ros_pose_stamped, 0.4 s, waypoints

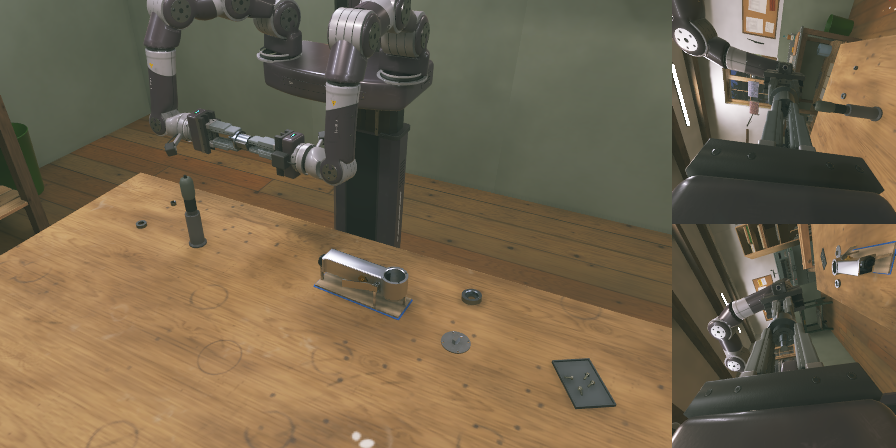R 423 -77 310, 0 100 0, -6 0 -100, 30. L 425 -15 311, -4 -100 0, 3 0 -100, 10. Base. Camera 1322 709 861, -72 -41 -56, -49 87 -1
right_pose: {position: {x: 0.4225, y: -0.0771, z: 0.3105}, orientation: {x: -0.706, y: 0.019, z: 0.020, w: 0.708}}
right_gripper: {position: 0.0295}
left_pose: {position: {x: 0.4250, y: -0.0145, z: 0.3106}, orientation: {x: -0.025, y: -0.707, z: 0.706, w: 0.005}}
left_gripper: {position: 0.0104}
base: {forward: 0.0000, left: 0.0000, turn_left: 0.000}

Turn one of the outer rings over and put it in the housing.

right_pose: {position: {x: 0.4223, y: -0.0772, z: 0.3109}, orientation: {x: -0.706, y: 0.019, z: 0.021, w: 0.707}}
right_gripper: {position: 0.0415}
left_pose: {position: {x: 0.4248, y: -0.0143, z: 0.3102}, orientation: {x: -0.027, y: -0.706, z: 0.708, w: 0.004}}
left_gripper: {position: 0.0003}
base: {forward: 0.0000, left: -0.0001, turn_left: 0.000}
